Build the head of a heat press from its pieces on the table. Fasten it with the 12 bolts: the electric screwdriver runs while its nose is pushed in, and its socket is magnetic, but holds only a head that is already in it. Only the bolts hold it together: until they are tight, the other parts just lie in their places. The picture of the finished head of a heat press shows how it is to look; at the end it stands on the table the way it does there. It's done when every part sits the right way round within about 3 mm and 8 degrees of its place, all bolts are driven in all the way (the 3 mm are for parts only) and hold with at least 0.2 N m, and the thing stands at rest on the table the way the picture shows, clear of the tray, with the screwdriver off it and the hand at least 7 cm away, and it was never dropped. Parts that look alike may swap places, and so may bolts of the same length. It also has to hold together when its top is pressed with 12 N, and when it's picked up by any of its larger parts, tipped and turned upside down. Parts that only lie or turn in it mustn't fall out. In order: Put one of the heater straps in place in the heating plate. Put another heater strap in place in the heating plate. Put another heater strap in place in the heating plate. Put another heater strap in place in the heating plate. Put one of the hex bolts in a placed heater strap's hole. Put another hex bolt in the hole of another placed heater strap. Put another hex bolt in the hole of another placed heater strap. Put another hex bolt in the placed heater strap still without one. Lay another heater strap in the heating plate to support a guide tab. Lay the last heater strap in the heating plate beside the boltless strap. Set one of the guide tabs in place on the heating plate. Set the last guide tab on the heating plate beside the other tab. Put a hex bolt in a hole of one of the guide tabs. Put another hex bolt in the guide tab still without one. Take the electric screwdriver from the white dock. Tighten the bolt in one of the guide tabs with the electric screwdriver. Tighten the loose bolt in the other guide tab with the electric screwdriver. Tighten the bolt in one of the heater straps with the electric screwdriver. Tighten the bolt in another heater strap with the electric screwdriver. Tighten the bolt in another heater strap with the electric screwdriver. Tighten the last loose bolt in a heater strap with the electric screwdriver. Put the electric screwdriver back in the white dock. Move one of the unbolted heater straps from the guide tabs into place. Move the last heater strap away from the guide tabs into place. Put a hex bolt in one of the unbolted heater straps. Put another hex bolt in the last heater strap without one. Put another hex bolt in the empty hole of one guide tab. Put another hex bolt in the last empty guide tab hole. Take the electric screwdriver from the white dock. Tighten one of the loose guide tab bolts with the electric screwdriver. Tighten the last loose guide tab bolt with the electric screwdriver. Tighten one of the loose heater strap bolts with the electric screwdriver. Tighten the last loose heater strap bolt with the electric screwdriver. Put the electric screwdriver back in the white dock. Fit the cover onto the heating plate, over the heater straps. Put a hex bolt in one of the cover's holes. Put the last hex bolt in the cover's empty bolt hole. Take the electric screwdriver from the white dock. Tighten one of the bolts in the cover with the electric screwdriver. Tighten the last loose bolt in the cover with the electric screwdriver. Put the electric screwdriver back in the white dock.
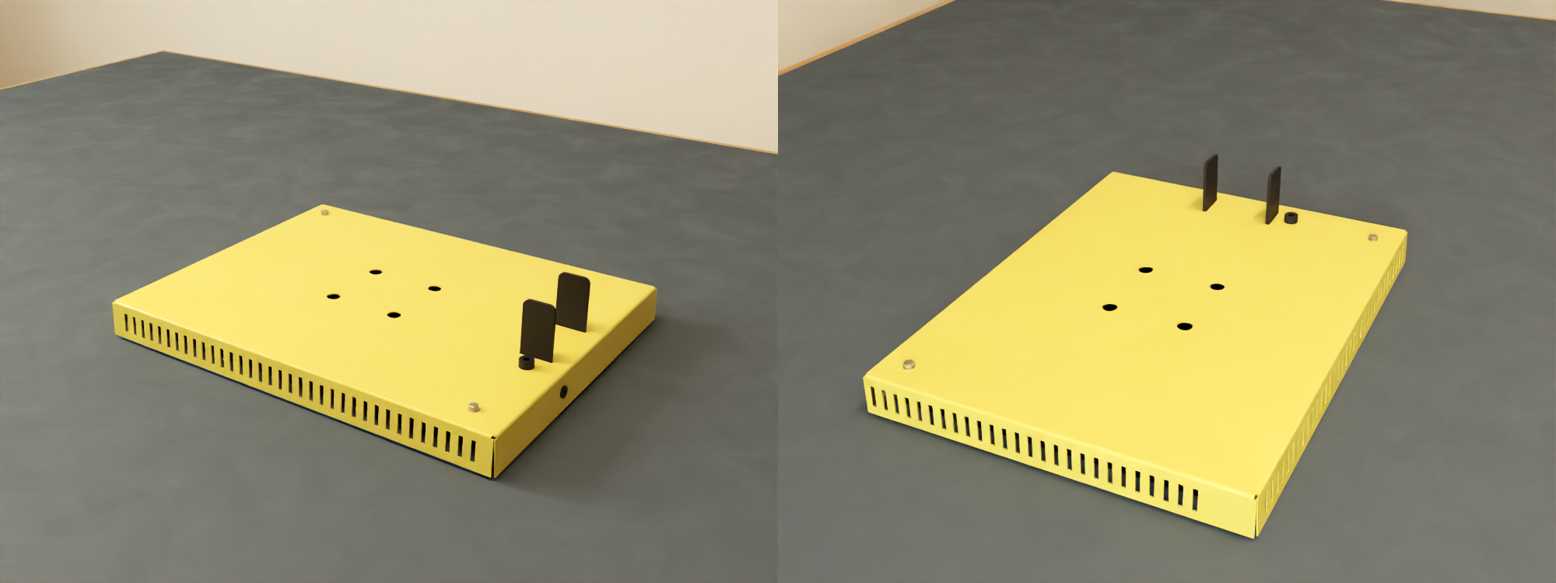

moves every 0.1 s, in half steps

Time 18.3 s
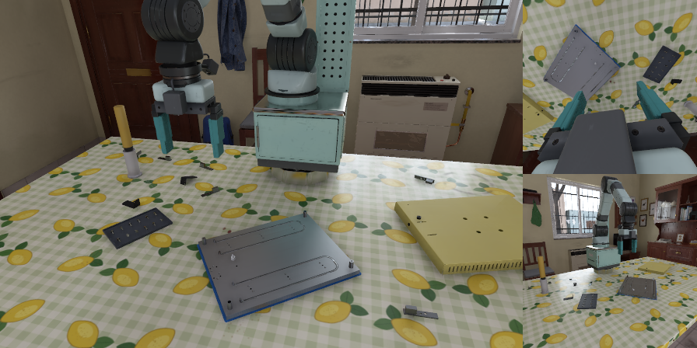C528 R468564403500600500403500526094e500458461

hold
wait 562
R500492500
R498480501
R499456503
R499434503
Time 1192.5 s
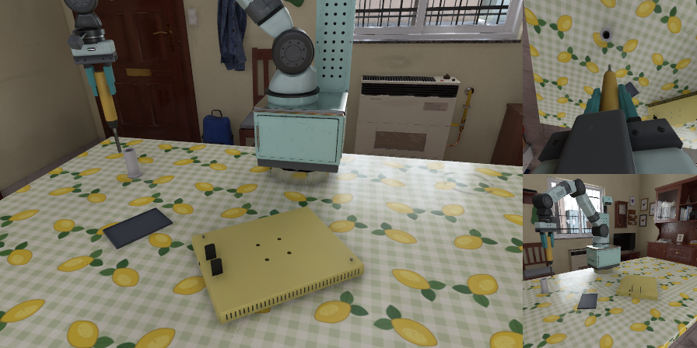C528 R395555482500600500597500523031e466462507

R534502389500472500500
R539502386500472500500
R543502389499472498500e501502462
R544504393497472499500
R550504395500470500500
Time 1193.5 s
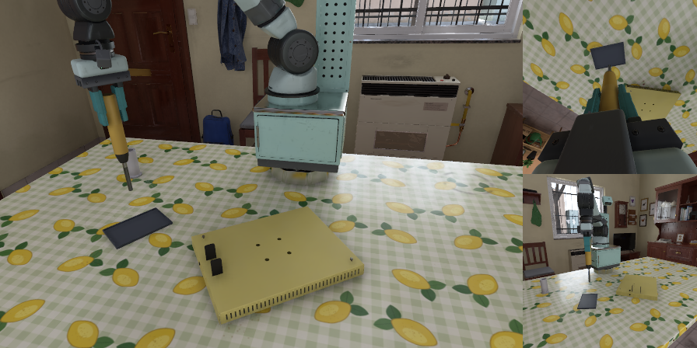C528 R422557429500600500574500568031e469463487

R580498419499470498500
R580496423500472500500
R585500425500472500500e516502467
R587504431500472500500
R591506434499470498500
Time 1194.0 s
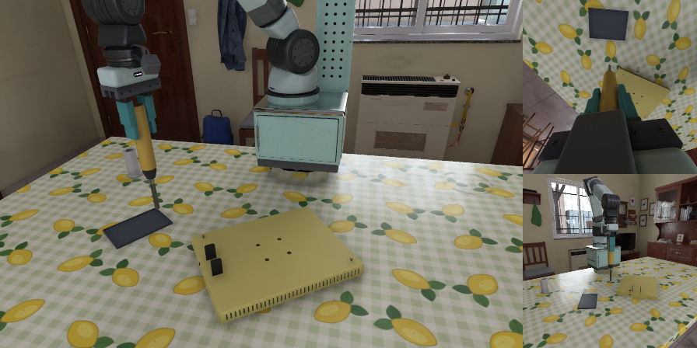C528 R444558410500600500554500584031e474462477

R594502436499470498500
R598502439500472500500
R597502446500472500500
R597504453500472500500e522504471
R600504458500472500500
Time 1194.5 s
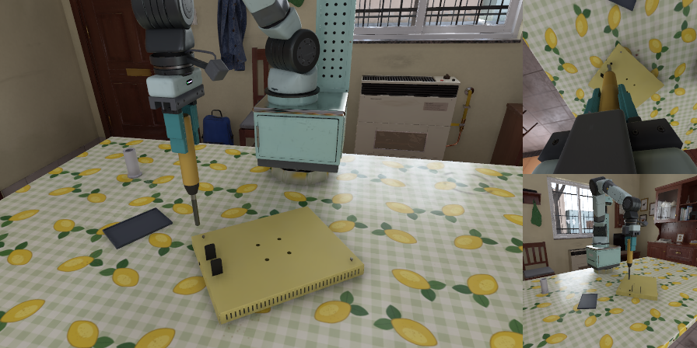C528 R469559396500600500531500595031e481463468

R604502463500472500500
R609500465499470498500
R609500469499470498500e529502472
R609502476500472500500
R612502481500472500500
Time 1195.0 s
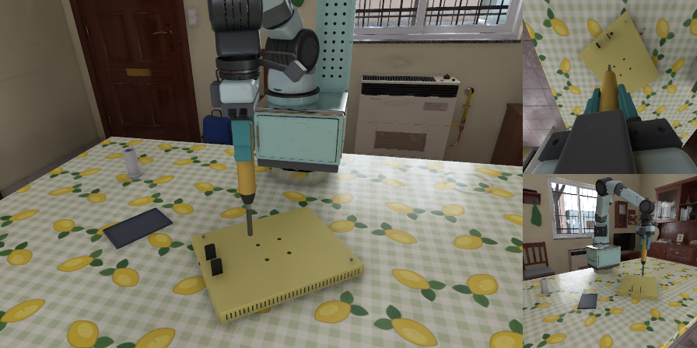C528 R493560389500600500508500600031e488463461

R615500484500472500500e534502474
R610498491500472500500
R610500497499472498500
R612502501499470498500
R610504506500472500500e537504479
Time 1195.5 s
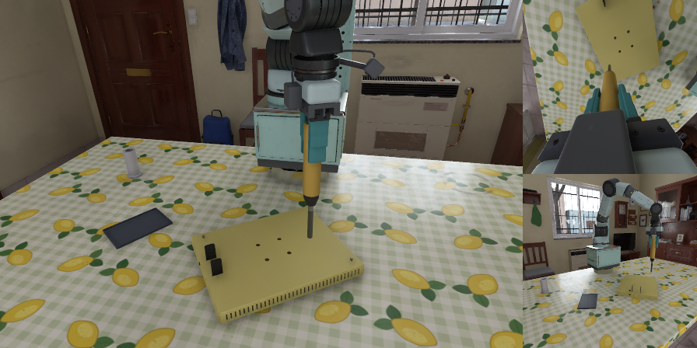C528 R525561387500600500480500598031e498463455

R606504512500472500500
R590504515500476500500
R571506512500480500500
R548510509500486500500
R528512505
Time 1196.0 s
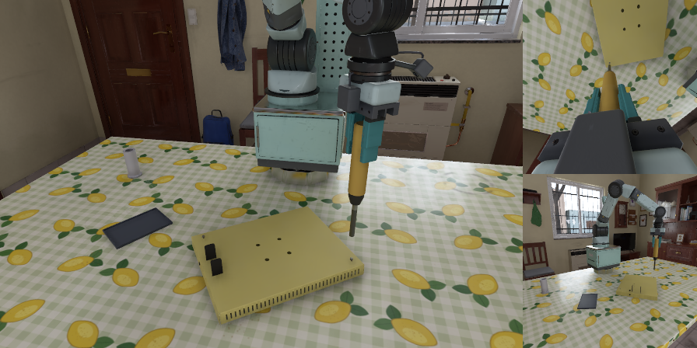C528 R543562390500600500464500593031e506464450

R510514502
R503512501
R498508501
hold
R498500501
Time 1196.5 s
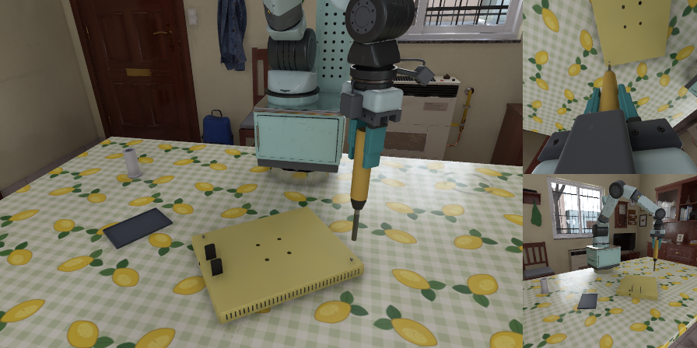C528 R545565390500600500463500593031e507465449

hold
hold
R500498500500498500500
hold
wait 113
R500506500
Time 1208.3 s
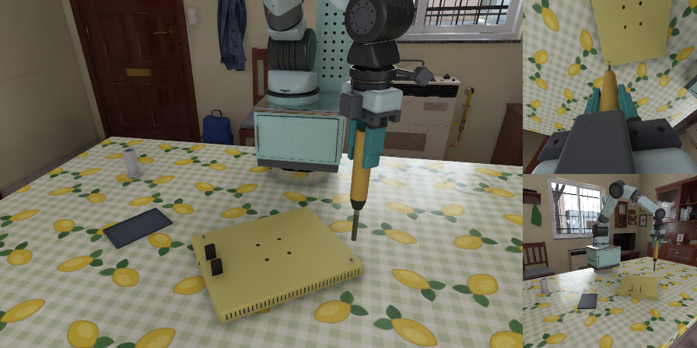C528 R545566390500600500462500593031e507465449

R500516500
R502530499e495516483
R502536499
R502538499
R502530499
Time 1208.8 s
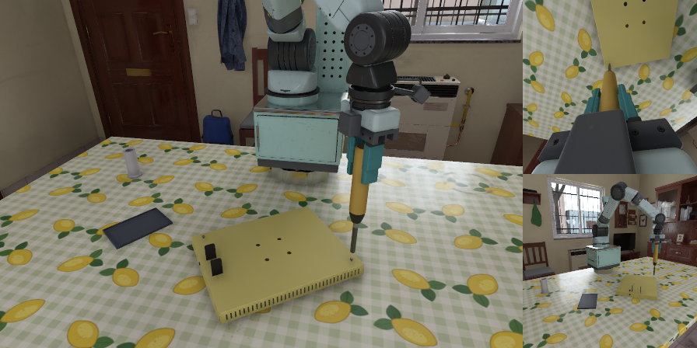C528 R545574390500600500462500593031e506469445

R502524499
R500514500
R498508501
R500506500
R500506500
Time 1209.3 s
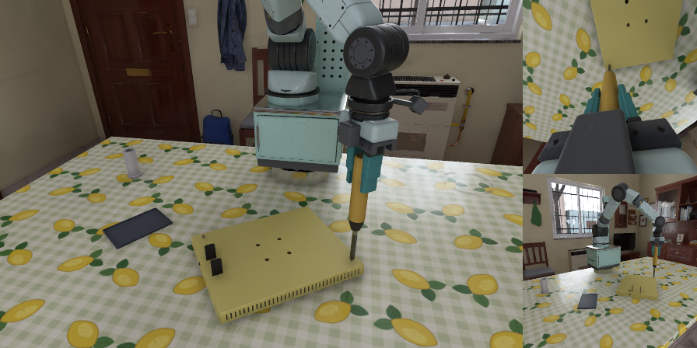C528 R545577390500600500462500593031e507471443

R500504500
R500508500
R500508500
R500508500
R500508500
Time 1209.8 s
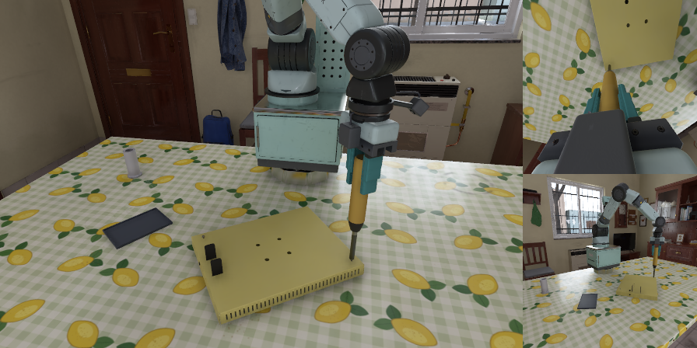C528 R545578390500600500462500593031e507471443

R500508500
hold
hold
hold
hold
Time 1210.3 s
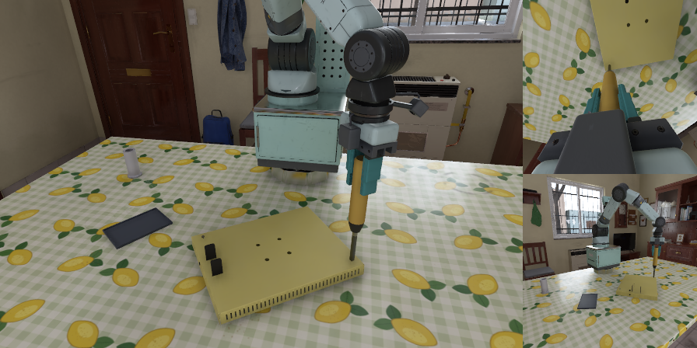C528 R545578390500600500462500593031e507471443

hold
hold
R500506500
R500508500
R500510500
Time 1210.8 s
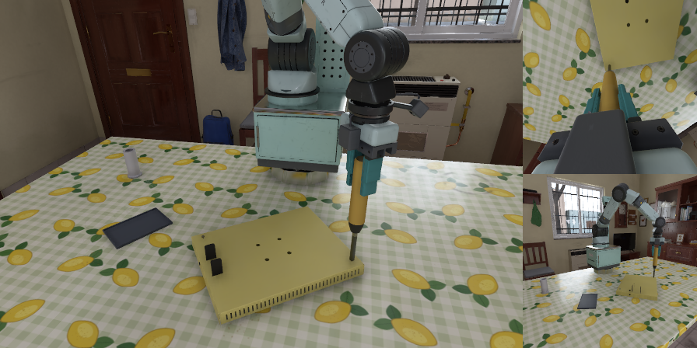C528 R545579390500600500462499593031e507471443

hold
R498508501
R498508501
hold
R500508500
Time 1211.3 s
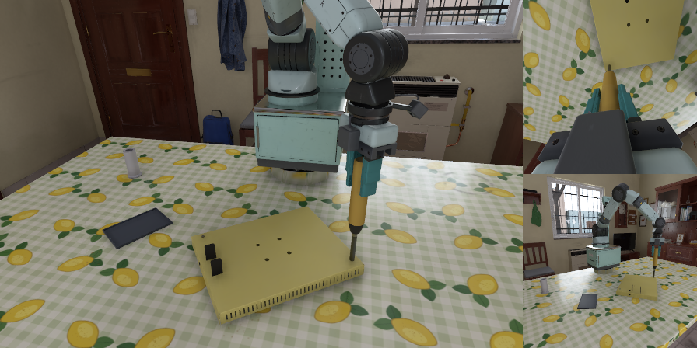C528 R545579390500600500462500593031e507472443

hold
R500508500
hold
R498510501
hold
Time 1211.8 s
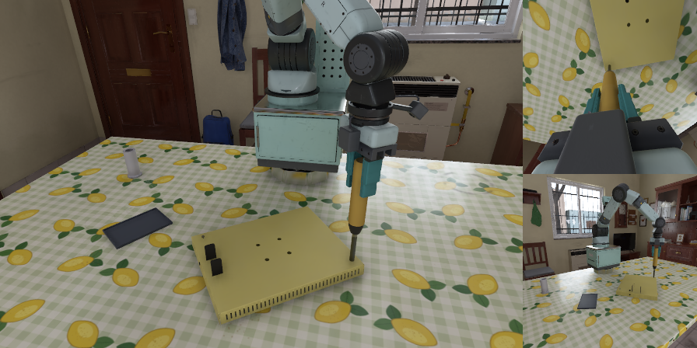C528 R545579390500600500462500593031e507472442

hold
hold
hold
R500510500
hold
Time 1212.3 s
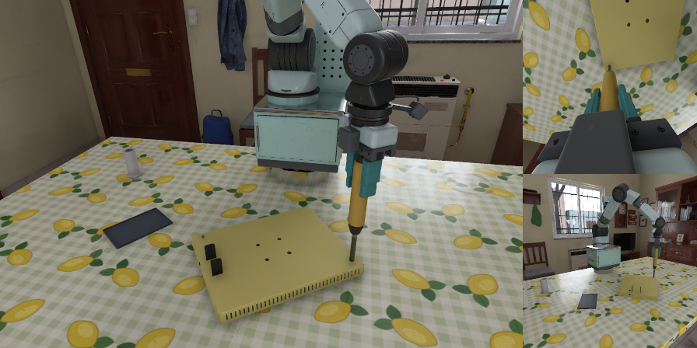C528 R545580390500600501462499593031e507472442

hold
hold
R498510501
hold
hold
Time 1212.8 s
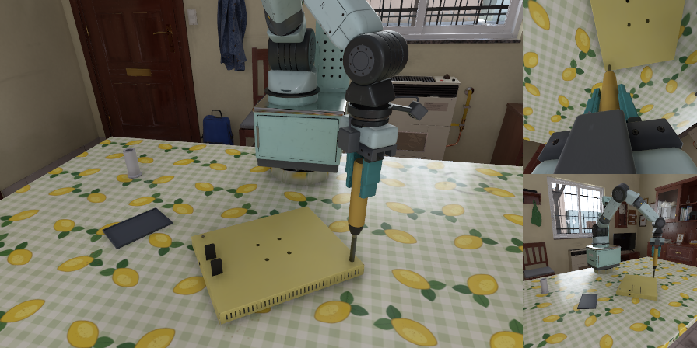C528 R545580390500600501462500592031e507472442

hold
hold
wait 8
R498508501
R498504501
R500496500
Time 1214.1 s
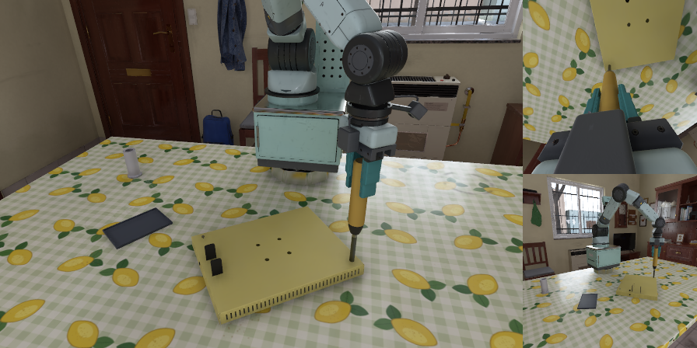C528 R545580390500600500462500593031e507472442

R500488500
R496480500
R485470500
R469466499
R449472498e467488523
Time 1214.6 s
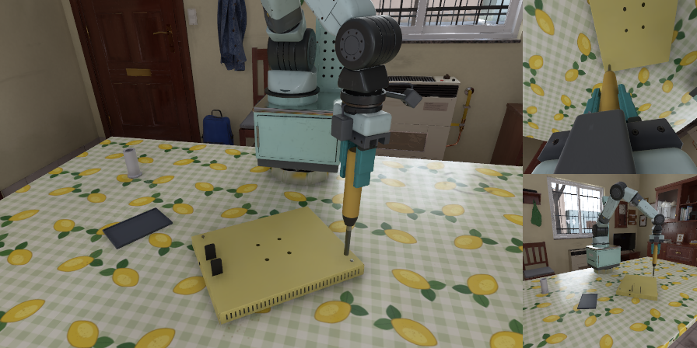C528 R540574390500600500462500593031e505469446

R428478499
R407484502
R398486506
R396486511e448490536
R395484514
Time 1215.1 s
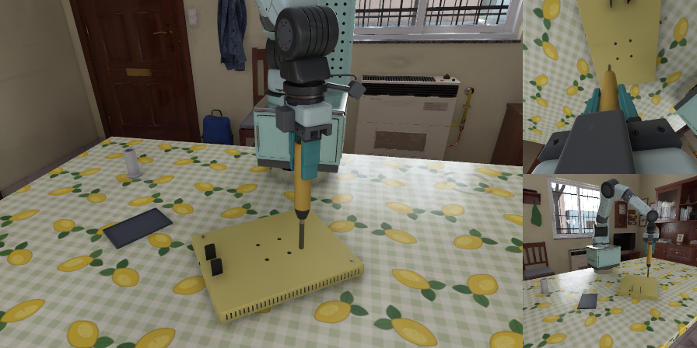C528 R519570391500600500462500593031e493466454

R399482514
R399480519
R400480522e460492544
R397482530
R402484537
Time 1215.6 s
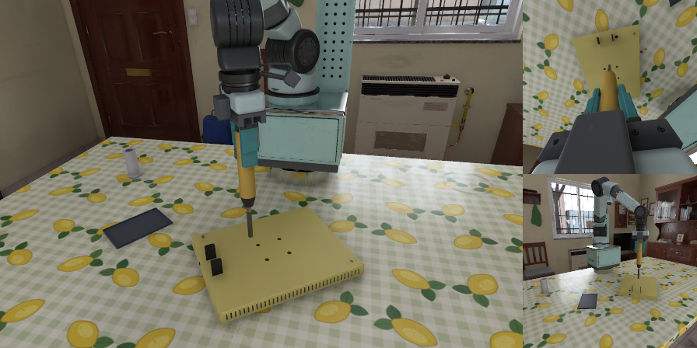C528 R490566397500600500462500593031e483464464

R405484542
R409484547e472490550
R413484550
R426486546
R440492537
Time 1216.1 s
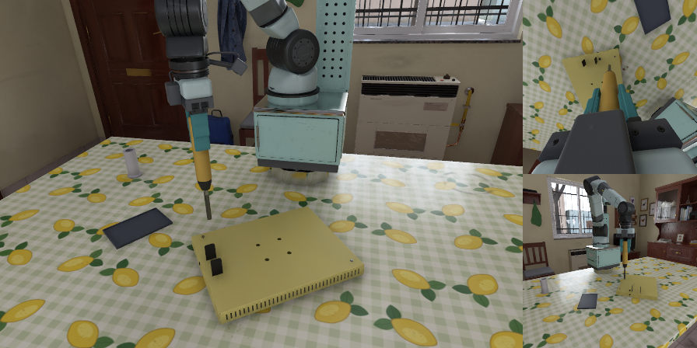C528 R469562409500600500462500593031e477461477

R460500529
R476506519
R492510506
R498512501
R501510497
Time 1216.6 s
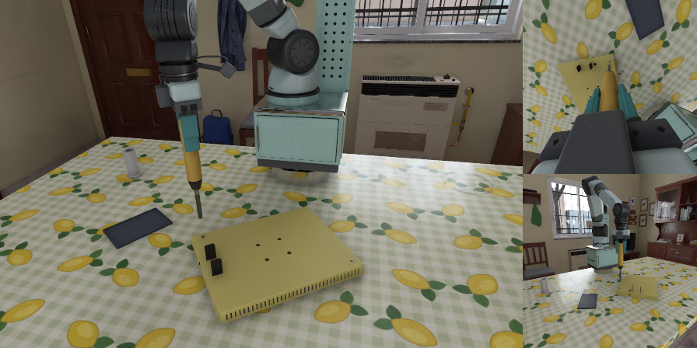C528 R465565412500600500462500593031e475461480

hold
hold
R500498500
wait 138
R500500500
R500506500
R501516502
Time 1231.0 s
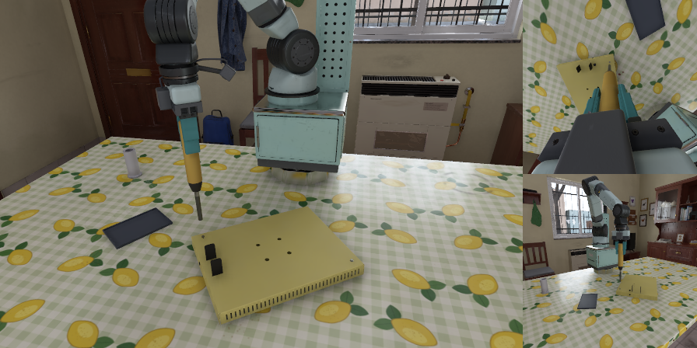C528 R465566412500600500462500593031e474462479

R501528502e486514493
R501536502
R500536500
R500534500
R500526500
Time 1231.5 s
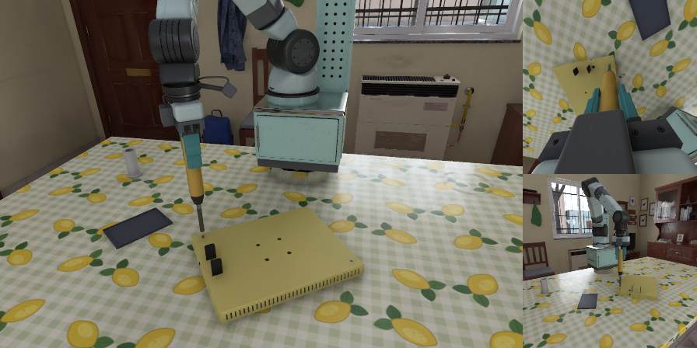C528 R465575412500600500462500593031e471465476

R501516502
R500508500
R500506500
R500504500
R500506500
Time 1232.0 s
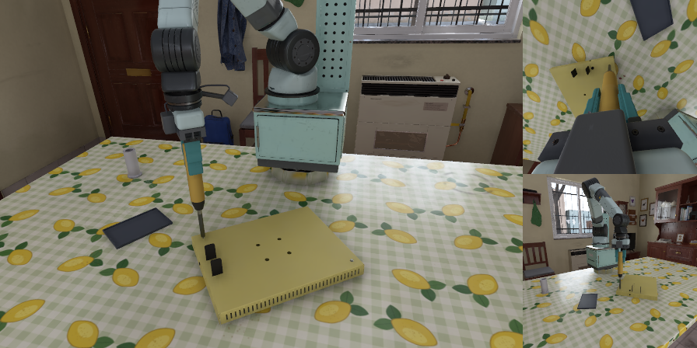C528 R465577412500600500462500593031e471466475

R500508500
R500510500
R501508502
R501508502
hold
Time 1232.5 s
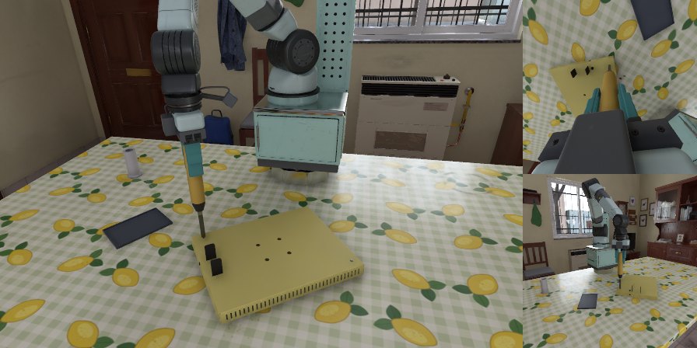C528 R465578412500600500462500593031e470467474

hold
hold
hold
hold
hold
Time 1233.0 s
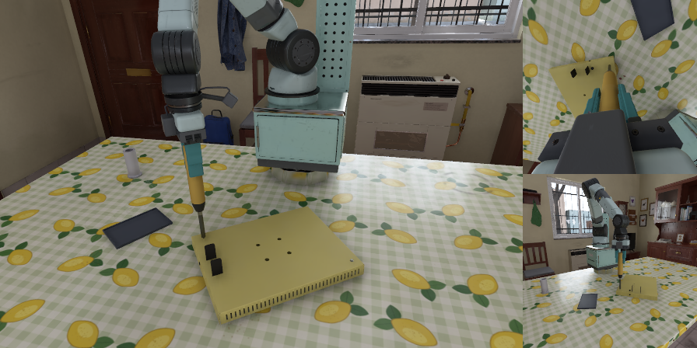C528 R465578412500600500462500593031e470467474

hold
R501506502
hold
R501508502
hold
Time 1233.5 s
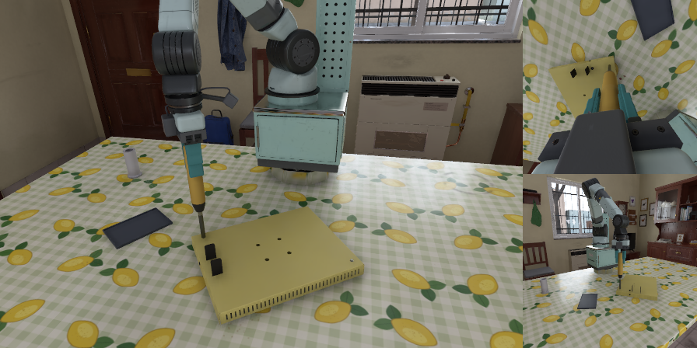C528 R465579412500600500462500593031e470467474

R501508502
R500508500
hold
R500508500
hold
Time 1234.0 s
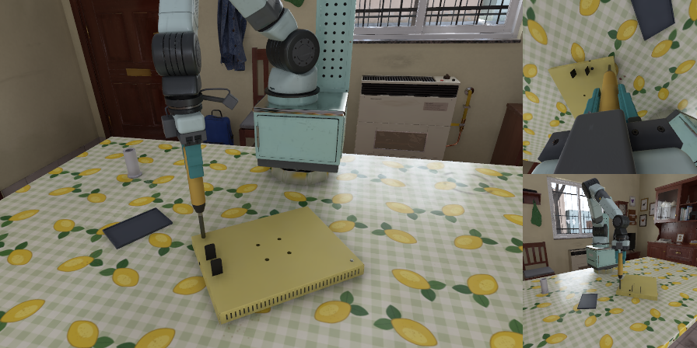C528 R465579412500600500462500593031e470467474

R501508502
hold
R500508500
hold
R500508500
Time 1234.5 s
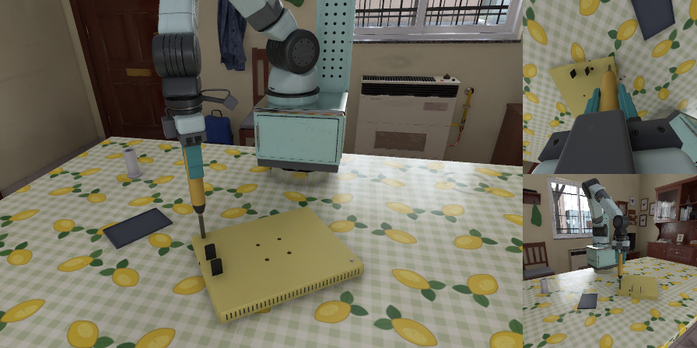C528 R465580412500600500462500593031e470467473

hold
R501510502
hold
hold
hold
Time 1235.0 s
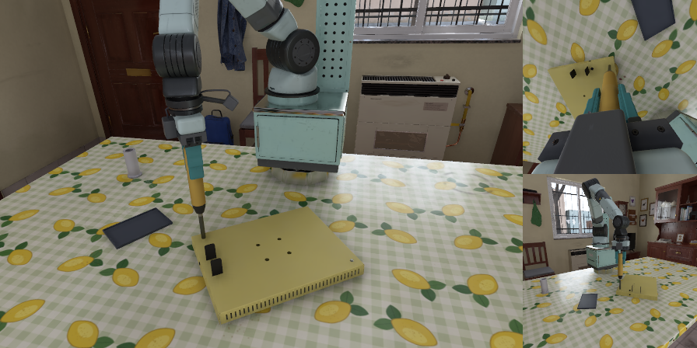C528 R465580412500600500462500593031e470467473

hold
hold
hold
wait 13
R500506500
R500500500
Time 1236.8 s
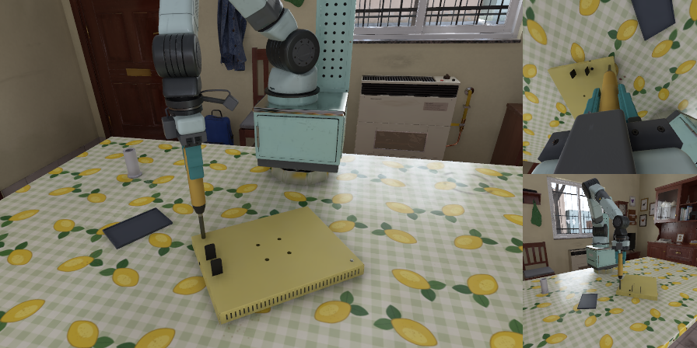C528 R465580412500600500462500593031e470467473

R502490499
R501480502500502500500
R491472504500506500500
R478466510499512498500
R457468517499522498500e494490531
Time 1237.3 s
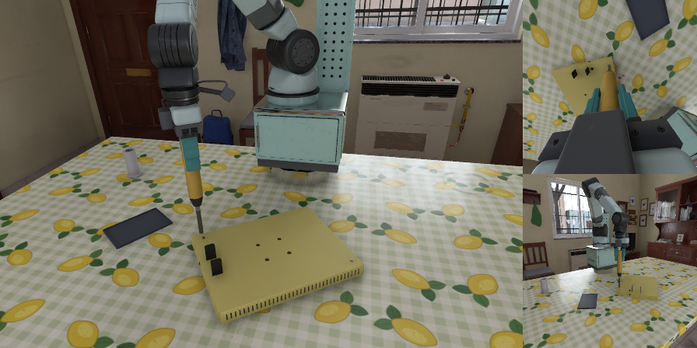C528 R463575413500600500466500594031e471465476

R440472527500532500500
R422478541501540502500
R413480550501546502500
R410482558500550500500e487496541
R409480562500550500500
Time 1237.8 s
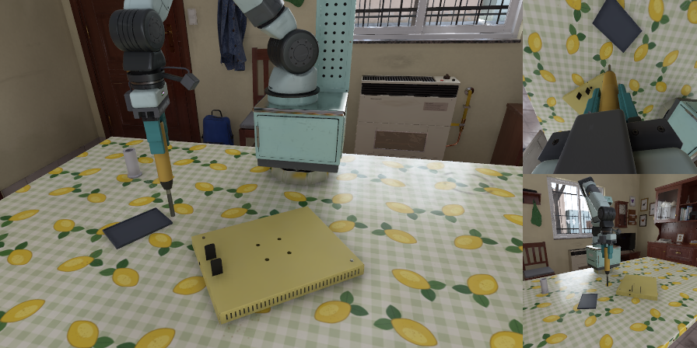C528 R444569424500600500501500600031e469463485

R411480566500550500500
R414478567501550502500
R419478573500550500500e493496538
R421478579500550500500
R423482584500550500500
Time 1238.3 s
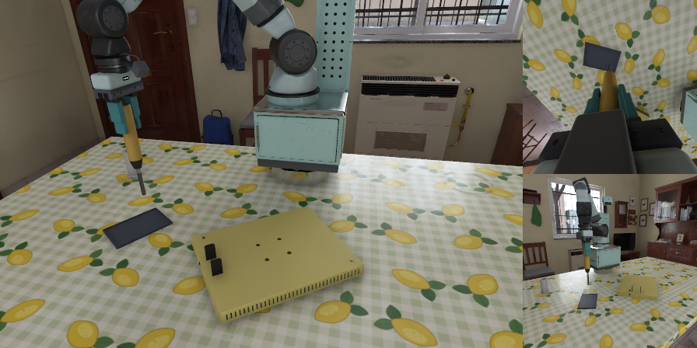C528 R422564442501600500545500590031e467462495

R432482583501548502500
R435480590501548502500
R440480592500548500500e497498538
R442480600500550500500
R450480599500548500500
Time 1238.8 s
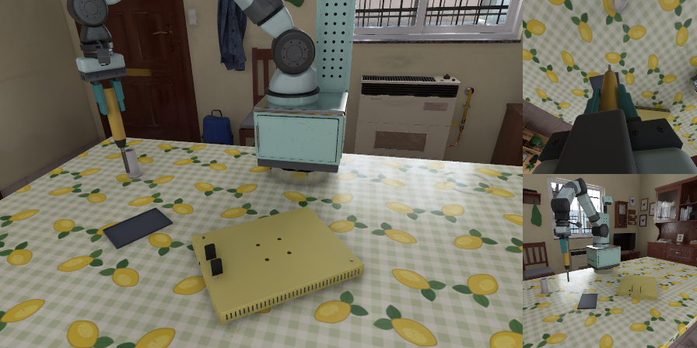C528 R406560465501600500578500562031e466462504

R452478604501550502500
R456480607501550502500
R457480611501550502500e497502538
R463482608500548500500
R470486605500544500500
